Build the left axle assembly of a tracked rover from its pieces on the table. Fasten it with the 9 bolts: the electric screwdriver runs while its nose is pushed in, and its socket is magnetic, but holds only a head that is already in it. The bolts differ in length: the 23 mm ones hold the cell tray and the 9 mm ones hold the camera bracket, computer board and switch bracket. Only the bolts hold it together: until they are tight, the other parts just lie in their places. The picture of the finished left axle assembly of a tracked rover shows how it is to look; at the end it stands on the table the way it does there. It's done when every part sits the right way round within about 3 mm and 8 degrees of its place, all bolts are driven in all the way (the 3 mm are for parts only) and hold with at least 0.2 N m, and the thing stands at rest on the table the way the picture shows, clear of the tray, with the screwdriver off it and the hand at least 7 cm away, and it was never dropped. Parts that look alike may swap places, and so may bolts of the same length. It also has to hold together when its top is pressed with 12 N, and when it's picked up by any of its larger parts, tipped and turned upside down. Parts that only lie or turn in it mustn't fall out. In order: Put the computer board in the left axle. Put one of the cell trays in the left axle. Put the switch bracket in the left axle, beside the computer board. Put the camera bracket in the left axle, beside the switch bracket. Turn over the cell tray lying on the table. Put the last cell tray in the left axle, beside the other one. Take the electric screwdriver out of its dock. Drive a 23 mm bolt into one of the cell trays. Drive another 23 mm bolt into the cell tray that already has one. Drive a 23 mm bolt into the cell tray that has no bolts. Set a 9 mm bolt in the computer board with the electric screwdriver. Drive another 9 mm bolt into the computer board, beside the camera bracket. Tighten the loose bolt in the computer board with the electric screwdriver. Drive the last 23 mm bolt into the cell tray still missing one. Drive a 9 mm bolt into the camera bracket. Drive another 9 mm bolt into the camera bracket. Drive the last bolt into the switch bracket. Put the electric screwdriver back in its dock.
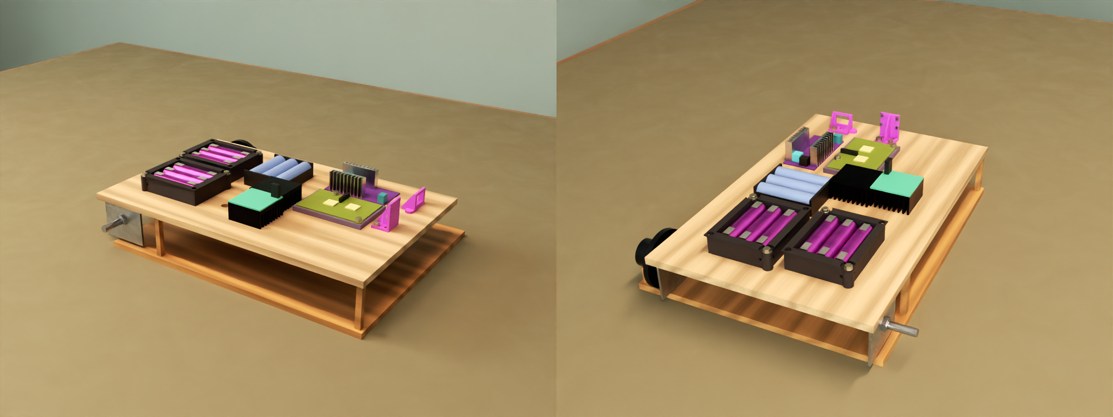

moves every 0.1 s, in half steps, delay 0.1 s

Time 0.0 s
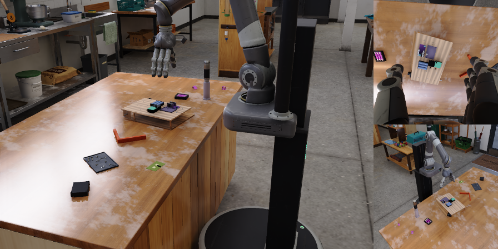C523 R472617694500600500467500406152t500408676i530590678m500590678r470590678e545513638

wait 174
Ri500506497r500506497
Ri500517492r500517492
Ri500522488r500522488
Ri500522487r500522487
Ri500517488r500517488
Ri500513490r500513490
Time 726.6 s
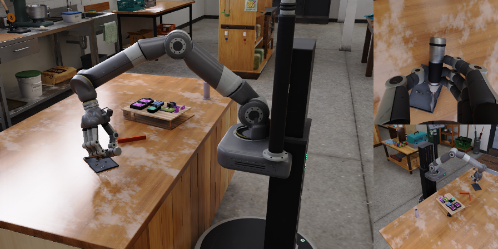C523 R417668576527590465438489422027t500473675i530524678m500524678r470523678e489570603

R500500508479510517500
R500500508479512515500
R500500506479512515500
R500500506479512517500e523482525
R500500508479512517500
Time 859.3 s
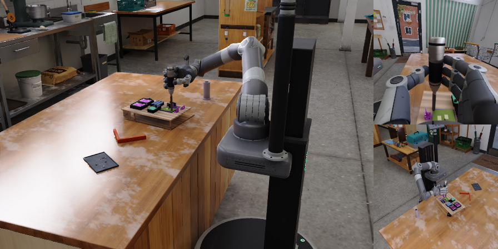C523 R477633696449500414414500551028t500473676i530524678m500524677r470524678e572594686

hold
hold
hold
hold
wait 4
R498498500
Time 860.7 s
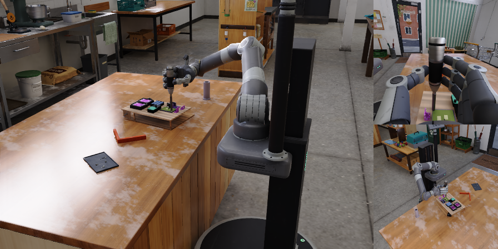C523 R477633696449500414414500551028t500473676i530524678m500524677r470524678e572594686

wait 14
R500500500
hold
hold
hold
hold
hold
hold
hold
R500498500
hold
R500498498
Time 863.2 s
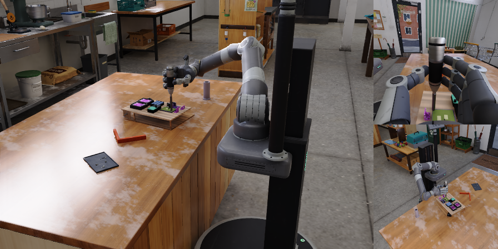C523 R477633696449500414414500551028t500473676i530524678m500524677r470524678e572595686

hold
hold
R500498500
hold
hold
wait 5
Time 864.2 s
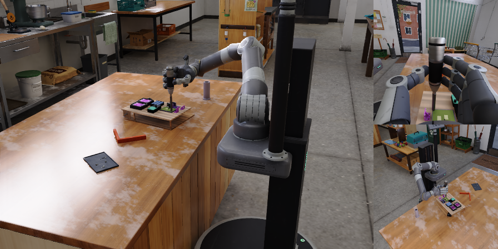C523 R477633696449500414414500551028t500473676i530524678m500524677r470524678e572594686

hold
hold
hold
hold
hold
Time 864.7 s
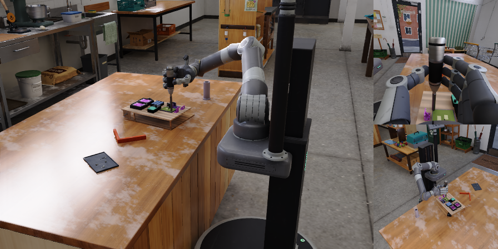C523 R477633696449500414414500551028t500473676i530524678m500524677r470524678e572594686

hold
hold
hold
hold
hold
hold
hold
hold
Rt500525490
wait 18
R500494500
hold
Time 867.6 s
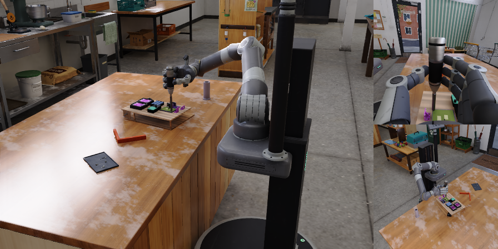C523 R477633696449500414414500551028t500473676i530524678m500524677r470524678e572594686

hold
hold
R502502500
R502504500
hold
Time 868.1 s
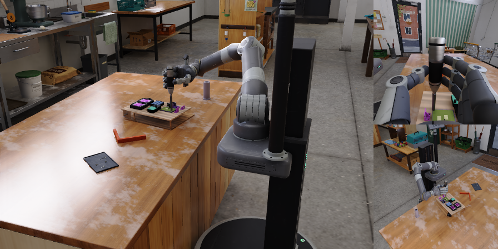C523 R477633696449500414414500551028t500473676i530524678m500524677r470524678e572594686

hold
Rm500485495
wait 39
R500496500
R500494500
hold
hold
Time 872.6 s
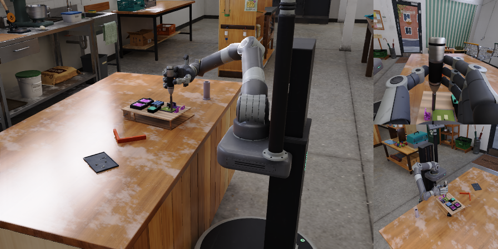C523 R477633696449500414414500551028t500473676i530524678m500524677r470524678e572594686

R500500500
R500502498
R500502498
hold
R500500500
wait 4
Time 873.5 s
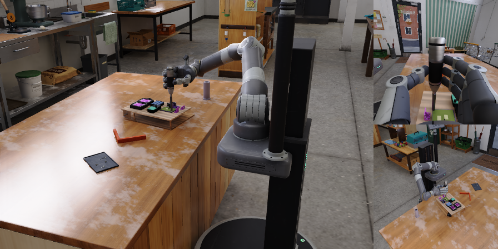C523 R477633696449500414414500551028t500473676i530524678m500524677r470524678e572595686

hold
hold
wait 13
Rt500525491
hold
hold
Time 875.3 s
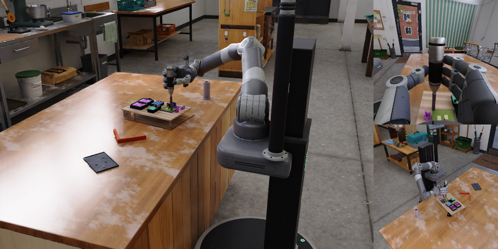C523 R477633696449500414414500551028t500473676i530524678m500524677r470524678e572595686

hold
Rt500526490
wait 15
R500498500
R500496500
R500494498
hold
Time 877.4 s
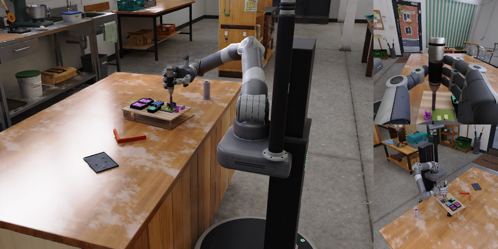C523 R477633696449500414414500551028t500473676i530524678m500524677r470524678e572595686

R500498500
R500502500
R500504500
hold
hold
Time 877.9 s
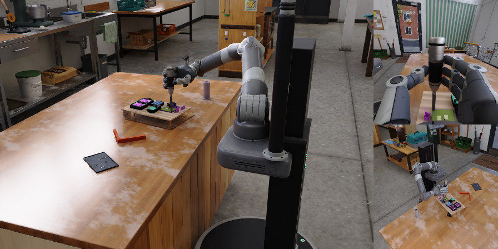C523 R477633696449500414414500551028t500473676i530524678m500524677r470524678e572595686

hold
hold
hold
hold
hold
hold
hold
hold
hold
hold
hold
hold
Ri500485495
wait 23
R498498500
R496496498
